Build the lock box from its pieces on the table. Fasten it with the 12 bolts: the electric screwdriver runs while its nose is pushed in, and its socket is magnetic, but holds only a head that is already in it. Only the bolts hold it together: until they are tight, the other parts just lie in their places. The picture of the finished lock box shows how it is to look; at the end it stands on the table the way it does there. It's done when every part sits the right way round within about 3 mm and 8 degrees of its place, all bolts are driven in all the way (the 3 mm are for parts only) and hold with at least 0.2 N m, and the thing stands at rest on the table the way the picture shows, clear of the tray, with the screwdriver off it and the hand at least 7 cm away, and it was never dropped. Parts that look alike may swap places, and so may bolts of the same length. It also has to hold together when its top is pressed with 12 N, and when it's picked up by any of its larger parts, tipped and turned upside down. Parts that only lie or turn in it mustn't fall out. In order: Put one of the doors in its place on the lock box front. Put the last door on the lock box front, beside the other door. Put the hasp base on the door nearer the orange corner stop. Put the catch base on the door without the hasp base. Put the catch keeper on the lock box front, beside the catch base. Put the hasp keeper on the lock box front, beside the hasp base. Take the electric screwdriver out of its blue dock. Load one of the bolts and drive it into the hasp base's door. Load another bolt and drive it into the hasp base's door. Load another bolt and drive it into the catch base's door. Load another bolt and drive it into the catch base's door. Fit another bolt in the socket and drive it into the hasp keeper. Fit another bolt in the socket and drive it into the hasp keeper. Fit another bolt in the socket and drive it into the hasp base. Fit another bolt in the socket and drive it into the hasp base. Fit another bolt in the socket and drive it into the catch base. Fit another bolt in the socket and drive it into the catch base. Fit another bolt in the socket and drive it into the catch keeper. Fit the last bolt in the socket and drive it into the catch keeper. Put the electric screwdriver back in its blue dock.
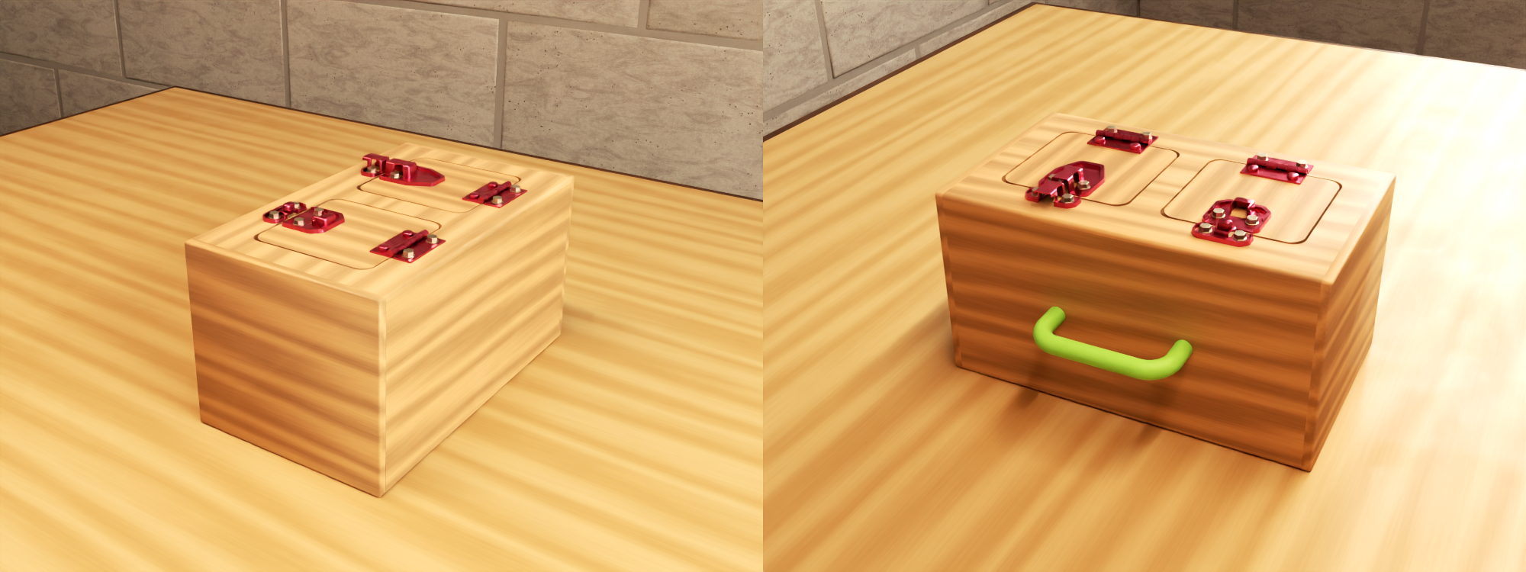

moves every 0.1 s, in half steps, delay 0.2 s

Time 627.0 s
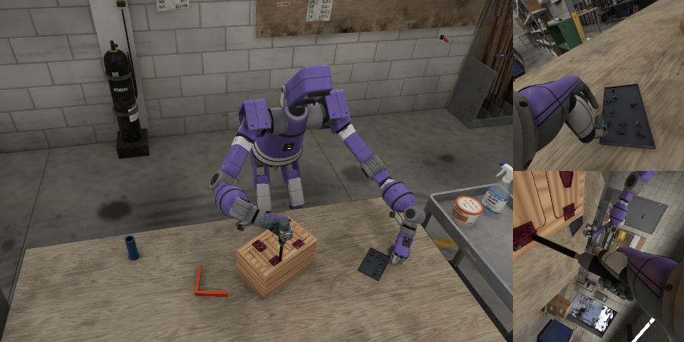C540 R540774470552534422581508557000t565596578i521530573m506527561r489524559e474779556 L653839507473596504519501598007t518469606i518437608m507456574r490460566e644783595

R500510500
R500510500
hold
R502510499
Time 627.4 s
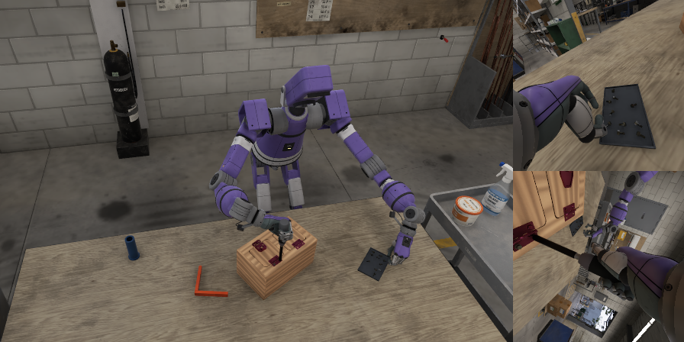C540 R540774470552534422581508557000t565596578i521530573m506527561r489524559e474779556 L653839507473596504519501598007t518469606i518437608m507456574r490460566e644783595

hold
R502510499
hold
hold
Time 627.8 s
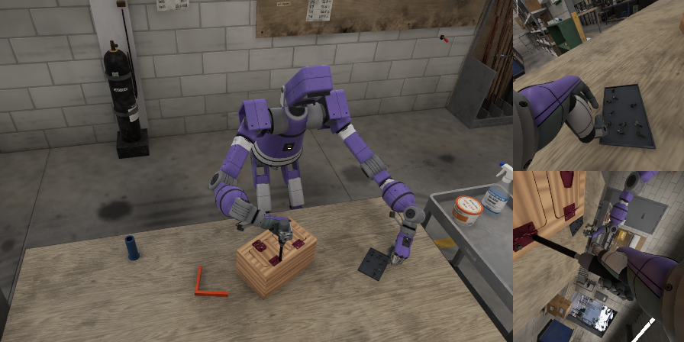C540 R540774470552534422581508557000t565596578i521530573m506527561r489524559e474780556 L653839507473596504519501598007t518469606i518437608m507456574r490460566e644783595

R499512498
hold
hold
hold
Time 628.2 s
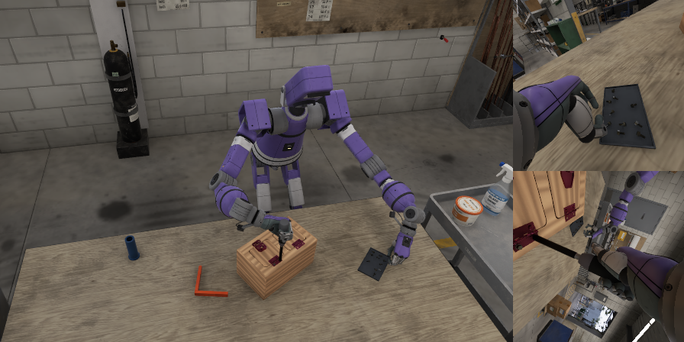C540 R540774470552534422581508558000t565596578i521530573m506527561r489524559e474780556 L653839507473596504519501598007t518469606i518437608m507456574r490460566e644783595

hold
hold
Re547538502
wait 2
R501508497498500501500
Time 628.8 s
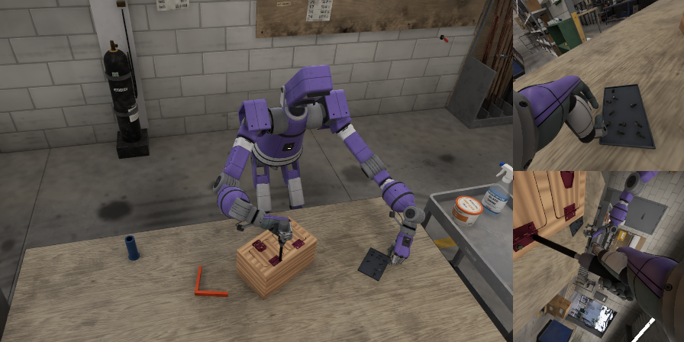C540 R540774470552534422581508558000t565596578i521530573m506527561r489524559e480784556 L653839507473596504519501598007t518469606i518437608m507456574r490460566e644783595

hold
R500510500
hold
hold
hold
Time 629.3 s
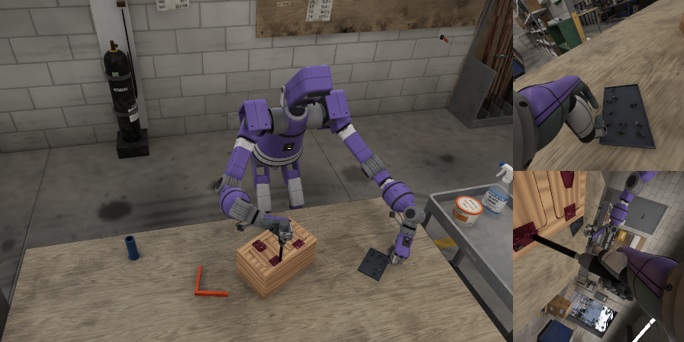C540 R540774470552534422581509558000t565596578i521530573m506527561r489524559e480784556 L653839507473596504519501598007t518469606i518437608m507456574r490460566e645783595

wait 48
R501506497r500503494
R500502500i500500496r500503495
R500496500m499503499
R500490500500500500500i500500497
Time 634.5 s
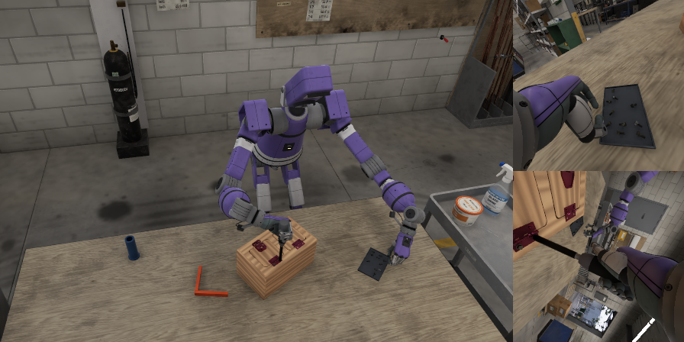C540 R540774470552534422581509557000t565596578i521530573m506527561r489524559e480783556 L653839507473596504519501598007t518469606i518437608m507456574r490460566e645783595

R501480502r500502495
R499464503
R499462503r500502495
R500472500
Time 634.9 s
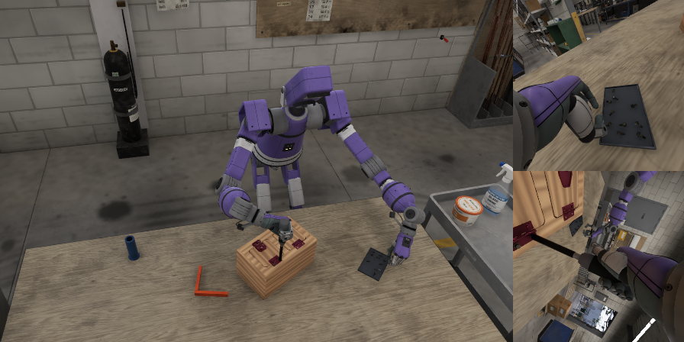C540 R540771470552534421581508557000t565596578i521530573m506527561r489524560e480782555 L653839507473596504519501598007t518469606i518437608m507456574r490460566e645783595

R500486500m499502499
hold
hold
hold
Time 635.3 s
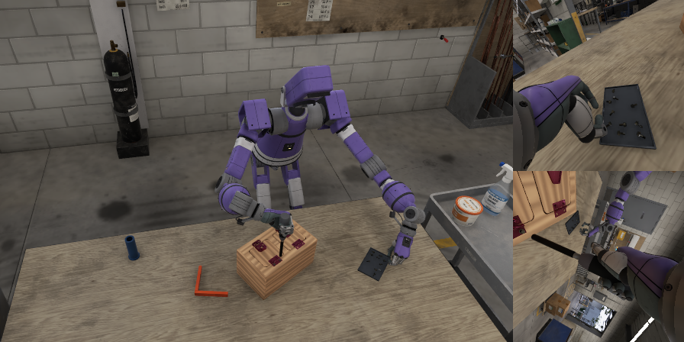C540 R540766470552534421581509557000t565596578i521530574m506527561r489524560e480780554 L653839507473596504519501598007t518469606i518437608m507456574r490460566e645783595

Rr500502496
hold
hold
hold
hold
R500498500
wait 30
L496502500
L491508500500498500500
L484514499500496500500
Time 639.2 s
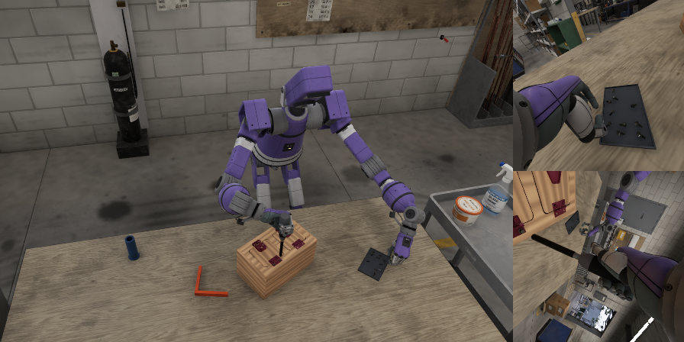C540 R540766470552533421581509557000t565596578i521530574m506527562r489524560e480780554 L653839507473596504519501598007t518469606i518437608m507456574r490460566e644783595

L478520499500496500500
L478524499500496500500
L479526499500496500500
L488522497
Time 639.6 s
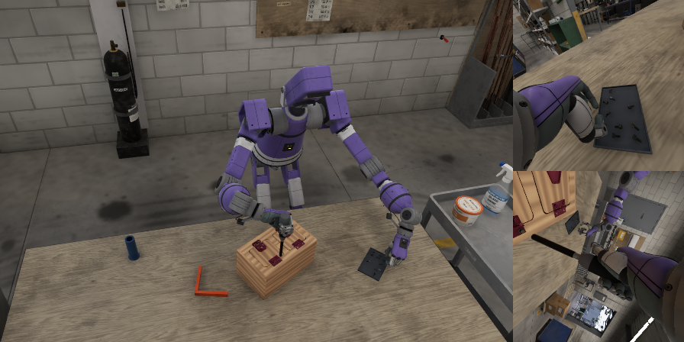C540 R540766470552533421581509557000t565596578i521530574m506527562r489524560e480780554 L649842507473596504516501599007t518469606i518437608m507456574r490460566e643787596

L493518499
L498512501
L500508500
hold
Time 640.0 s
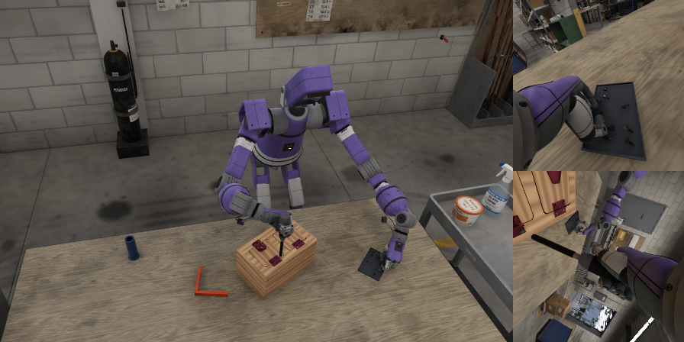C540 R540766470552534421581509557000t565596578i521530574m506527562r489524560e480780554 L647847506473596503515501599007t518469606i518437608m507456574r490460566e641788596

hold
hold
hold
hold
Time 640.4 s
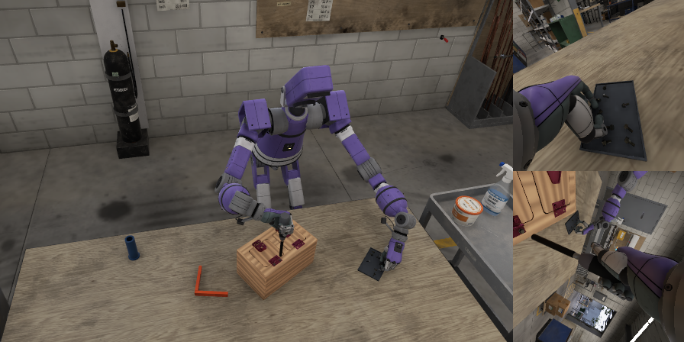C540 R540766470552533421581509557000t565596578i521530574m506527562r489524560e480780554 L647847506473596503515501599007t518469606i518437608m507456574r490460566e641788596

hold
hold
L501502502
L501504502
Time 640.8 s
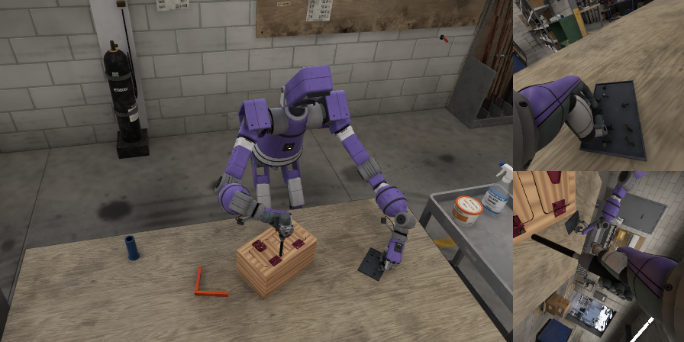C540 R540766470552533421581509557000t565596578i521530574m506527562r489524560e480780554 L647847506473596503515501599007t518469606i518437608m507456574r490460566e641788596

L500504500
hold
L500504500
hold
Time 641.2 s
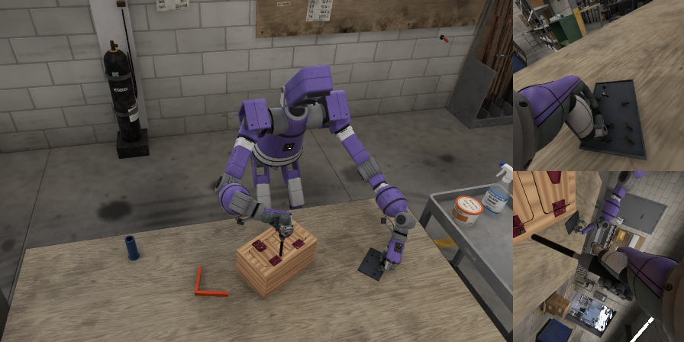C540 R540766470552533421581509557000t565596578i521530574m506527562r489524560e480780554 L647848506473596503515501599007t518469606i518437607m507456574r490460566e641788596

Li500500501
hold
hold
hold
hold
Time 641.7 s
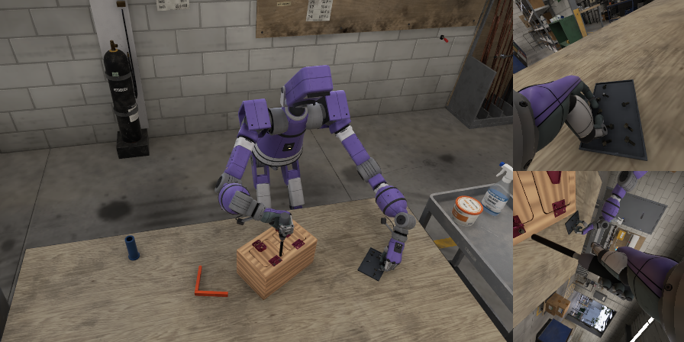C540 R540766470552533421581509557000t565596578i521530574m506527562r489524560e480780554 L647848506473596503515501599007t518469606i518438608m507456574r490460566e641788595

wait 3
Lt500498500i500502500
L498504501
Lt500496499i501504498m500500497r500500497
Lt500496498i501504498
Lm500500497r500500497
Lt500498500m500500497r500500497
L500500500t500498500i500501500m500500497r500500497
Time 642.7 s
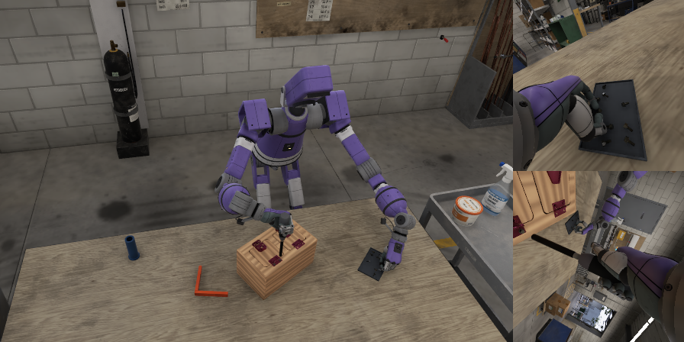C540 R540766470552533421581509557000t565596578i521530574m506527562r489524560e480780554 L647848506473596503515501599001t518465605i519442606m507456571r490460564e641788595

Li500502500m500500497r500500497
Lm500500497r500500497
Lt500498500i500502500m500500497
Li500502500m500500497r500499498
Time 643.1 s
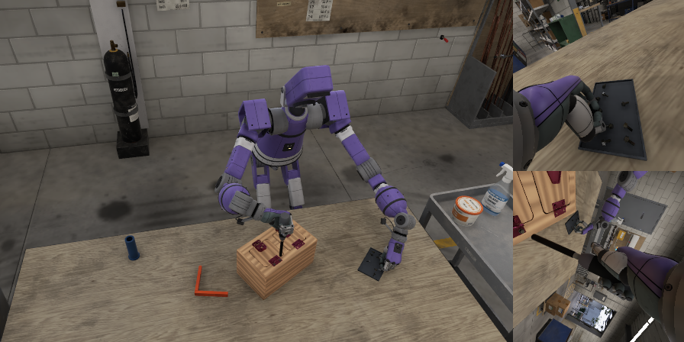C540 R540766470552533421581509557000t565596578i521530574m506527562r489524560e480780554 L647848506473596503515501599000t518463604i519444606m507456568r490460560e641788595

Lt500498500m500499498
Lt499503502i499497502m500500504r500500503
Lt499502502i499498502m499500510r500501508
L500502500t500500501i500501500m499501508r500501507
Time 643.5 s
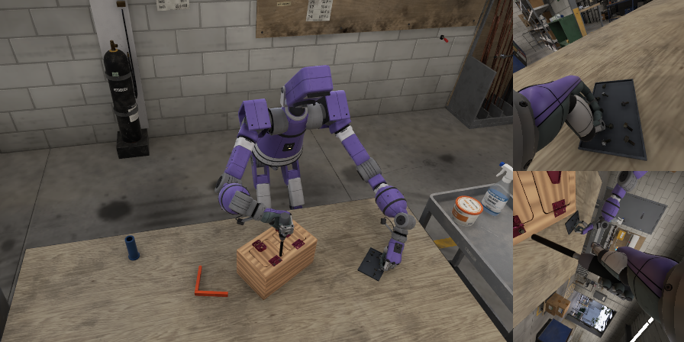C540 R540766470552533421581509557000t565596578i521530574m506527562r489524560e480780554 L647848506473596503515501599000t518461605i519446606m507456565r490459558e641788595

Lt500497499i501504499m500500501r500499501
Lm500500497r500500497
Lt500497499r500500497
Li500502499m500500497r500500497
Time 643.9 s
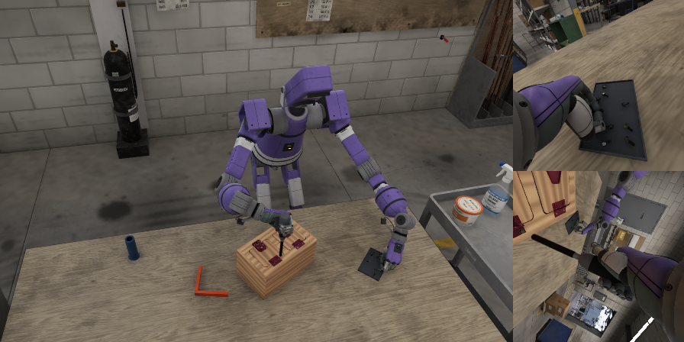C540 R540766470552533421581509557000t565596578i521530574m506527562r489524560e480780554 L647848506473596503515501599000t518461605i519446607m506457572r490459564e641788595

Lm500500497r500500497
Lm500500497
Lm500500497r500499497
Lm500500497
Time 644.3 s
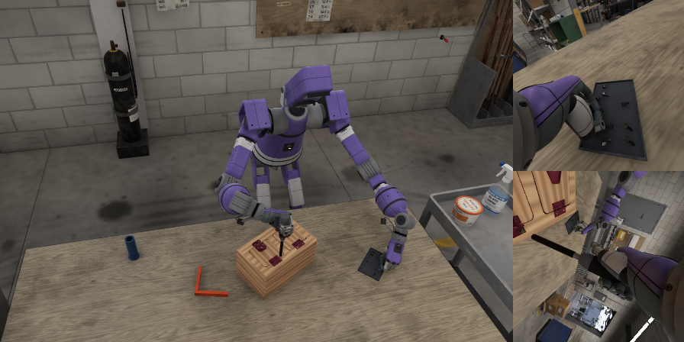C540 R540766470552533421581509557000t565596578i521530574m506527562r489524560e480780554 L647848506473596503515501599000t518461605i519446607m506457568r490459560e641788595

Lm500499498
Lm500499498r499499499
hold
hold
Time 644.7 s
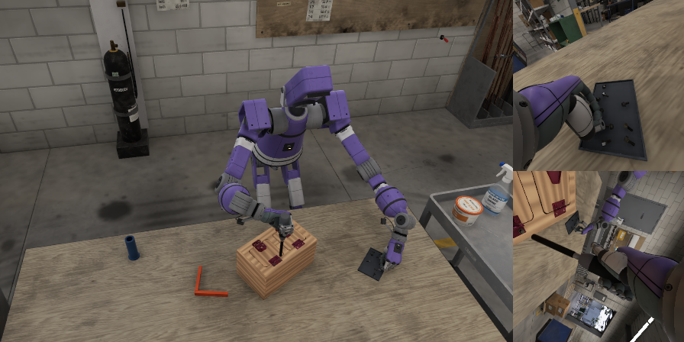C540 R540766470552533421581509557000t565596578i521530574m506527562r489524560e480780554 L647848506473596503515501599000t518461605i519446607m506456564r489458557e641788595

Li500503499
hold
hold
Lt500497499
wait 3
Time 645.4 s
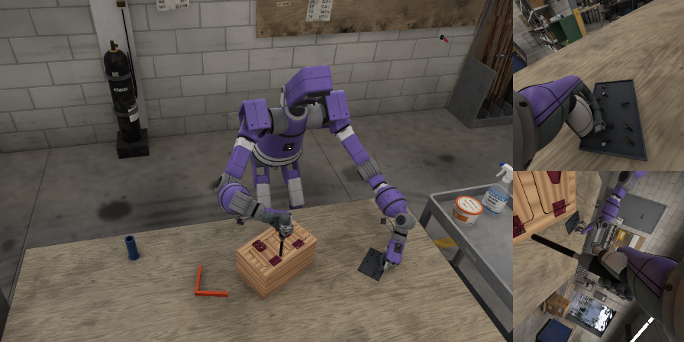C540 R540766470552533421581509557000t565596578i521530574m506527562r489524560e480780554 L647848506473596503515501599000t518461605i519446607m506456564r489458557e641788595

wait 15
R504498505503502501500 L499502503
R510498511504504503500 L499496503
R519500518506510504500 L501492506500498500500
R531498528510516507500 L501486513
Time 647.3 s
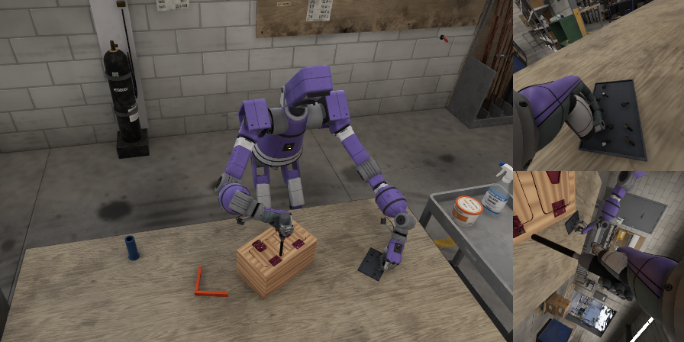C540 R541766471551534421582508557000t565596578i521530574m506527562r489524560e480780554 L647848506473596503515501599000t518460605i519446607m506456564r489458557e641788596

R541496541512522508500 L503484530500492500500
R550496550517526508500 L503486549498486501500i501504498
R556498553519528507500 L502494572498482501500
R558500554520530506500 L503500591498478501500
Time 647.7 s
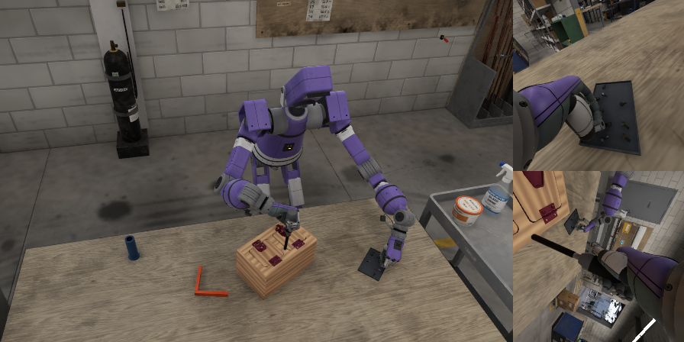C540 R547766478538542418589509546000t565596578i521530574m506527562r489524560e479783556 L647845511473596502510501599000t518460605i519446607m506456564r489458557e645794607

R559506556520530506500 L502504598500476500500
R558510554522530505500 L500506595500476500500
R558514553521532503500 L499510584498478501500
R558516553523532502500e564510490 L501512568498484501500i500503498
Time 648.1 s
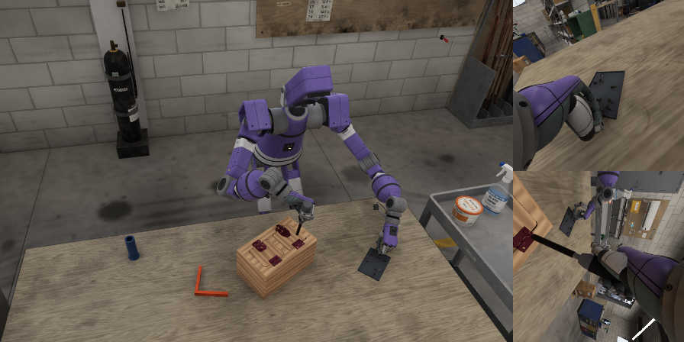C540 R559767489518555418596508526000t565596578i521530574m506527562r489524560e486784554 L647845529474596496494502600000t518461605i519447607m506456564r489458557e651800632

R554516550522530501500 L502512541501490502500t500499499i500501499
R555516552522530501500 L502514523503494501500t500501500i501500500
R554518550522530499500 L501512511i500499500
R557518551521532497500 L500508504t500501500
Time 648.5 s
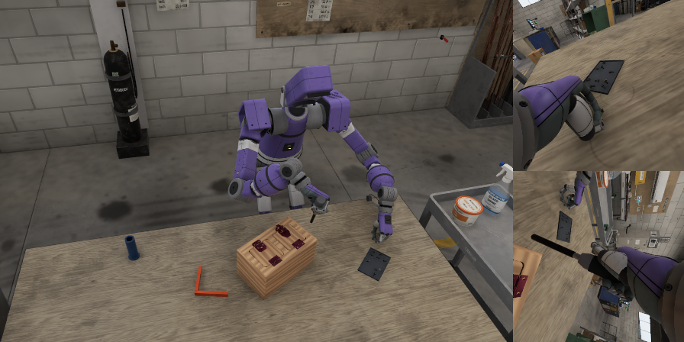C540 R570772501499568426600506504000t565596578i521530574m506527562r489524560e500785552 L647848542474596493483503598000t518461605i519447607m506456564r489458557e651801644

R554520550521530497500e564498501 L500506500500500500500t500501500
R554522550521530497500e550486494 Li500498500m500500502r500501502
R548528542520530495500e533480491
R543534535521530493500e525482493 Lt500500501
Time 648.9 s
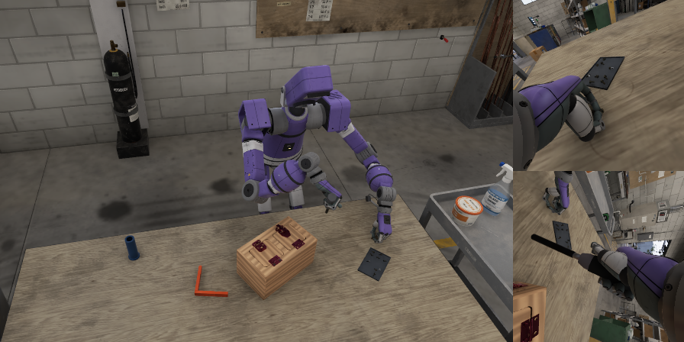C540 R581776512485578440598506482000t565596578i521530574m506527562r489524560e513784552 L648849542474596493482503598000t518462605i519446607m506456564r489458557e651801644

R536544530520530491500e515490495
R530556526520532491500e508496498
R522560519519530489500e500500500
R520566515518530487500e494502501
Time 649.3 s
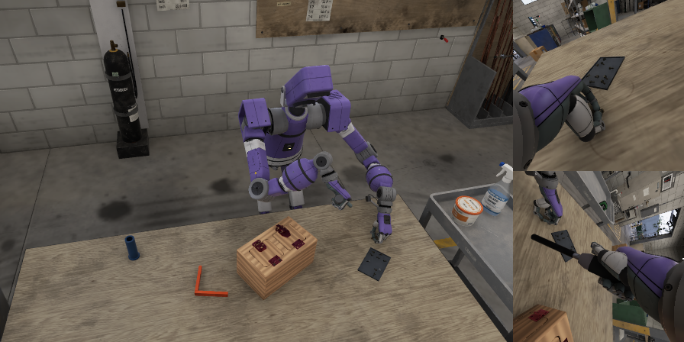C540 R590786520476587456592505460000t565596578i521530574m506527562r489524560e517782551 L648849542474596493482503598000t518462605i519444607m506456565r489459559e651801644

R518570514518530487500e497516508
R518568514516530486500
R517570517515530484500 Lt499501501
R516570515515530484500
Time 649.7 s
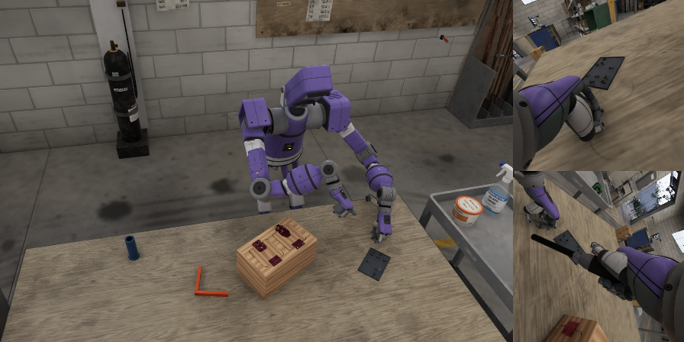C540 R594801524476593473580504441000t565596578i521530574m506527562r489524560e518785553 L648849542474596493482503598000t518462605i519444607m506456565r489459559e651801644

R516572515514530482500
R518570514512530483500
R517572517511530482500e503538536
R517570517509530482500
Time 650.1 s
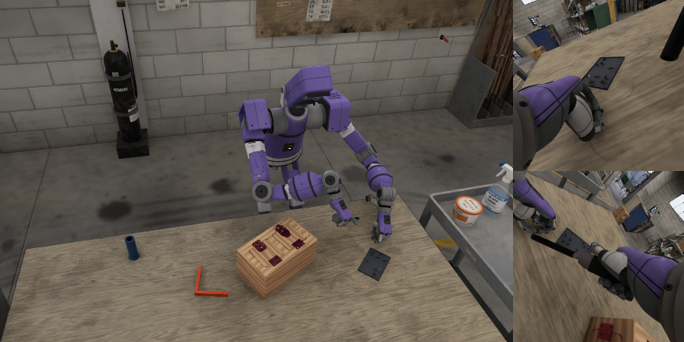C540 R598817528483598488565502424000t565596578i521530574m506527562r489524560e520795561 L648849542474596493482503598000t518462605i519444607m506456565r489459559e651801644

R515572517509530482500
R514570516507530481500 Lt500501501
R513568514504528480500 Lt500501502
R513562514505526482500
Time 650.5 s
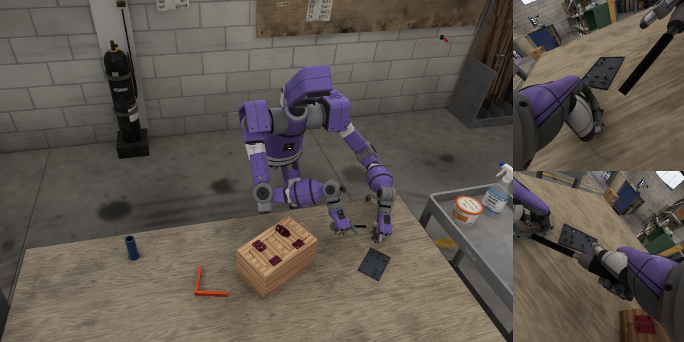C540 R602833532494600499546502411000t565596578i521530574m506527562r489524560e521803570 L648849542474596493482503598000t518462605i519444607m506456565r489459559e651801644

R510556513504522485500
R507548510501516488500e500516524
R504534505501510493500 Lt499501501
R503520501
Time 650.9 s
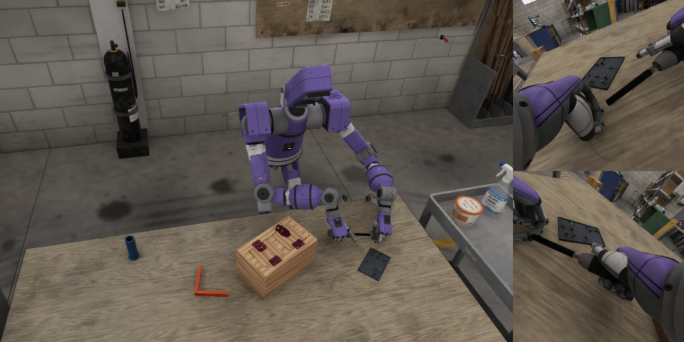C540 R605846535506600502529500404000t565596578i521530574m506527562r489524560e521808577 L648849542474596493482503598000t518462606i519444607m506456565r489459559e651801644

R501510502499502498500
R500506500
hold
R500500500
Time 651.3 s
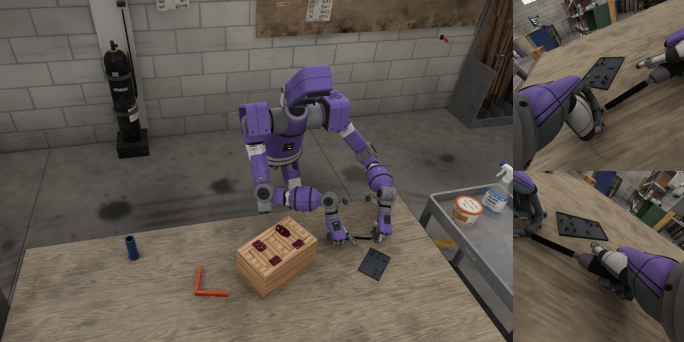C540 R605850535509600502526500403000t565596578i521530574m506527562r489524560e521809579 L648849542474596493482503598000t518462606i519444607m506456565r489459559e651801644

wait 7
R500500500
hold
hold
Lt500501500
R500500500
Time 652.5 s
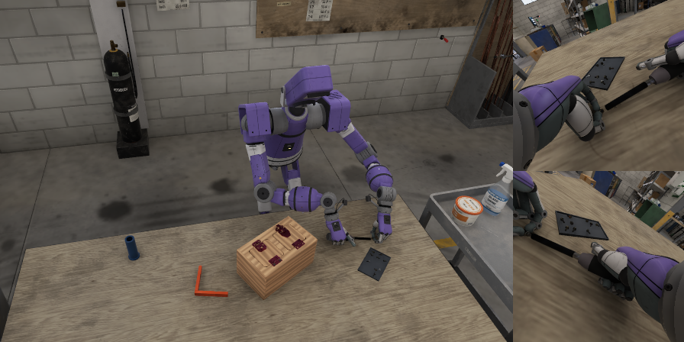C540 R605851535509600502526500403000t565596578i521530574m506527562r489524560e521809579 L648849542474596493482503598000t518462606i519444607m506456565r489459559e651801644

hold
hold
R500500500
hold
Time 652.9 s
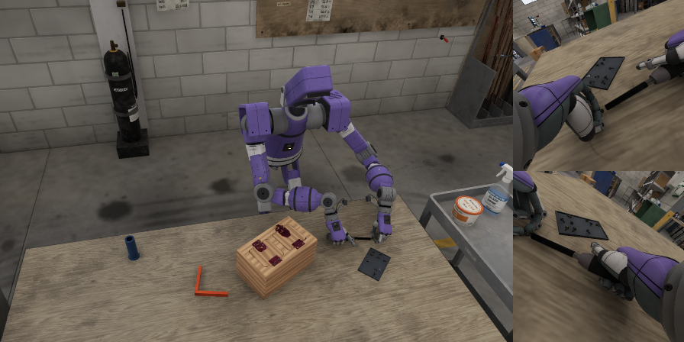C540 R605851535509600502526500403000t565596578i521530574m506527562r489524560e521809579 L648849542474596493482503598000t518462605i519444607m506456565r489459559e651801644

Lt499501501
Re518518543
hold
hold
hold
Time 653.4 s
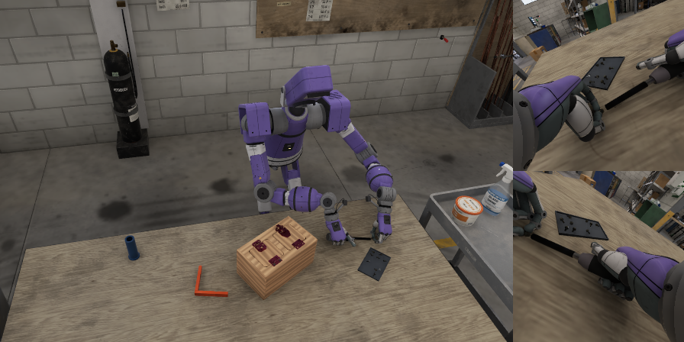C540 R605851536510599503526500403000t565596578i521530574m505527562r489524560e523811584 L647849542474596493482503598000t518462605i519444607m506456565r489459559e651801644

Lt500502502
hold
hold
hold
